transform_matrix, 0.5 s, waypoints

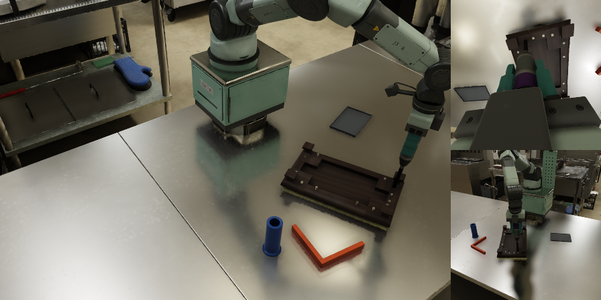R 555 136 194, -2 0 -100, 41 -91 -1, 33. Camera 972 -709 882, -63 42 -65, 56 83 0
matrix: 0.911 0.413 -0.021 0.555 0.413 -0.911 0.004 0.136 -0.018 -0.012 -1.000 0.194; gripper: 0.033

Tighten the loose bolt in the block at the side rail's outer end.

matrix: 0.911 0.413 -0.011 0.554 0.413 -0.911 0.002 0.136 -0.009 -0.007 -1.000 0.194; gripper: 0.000
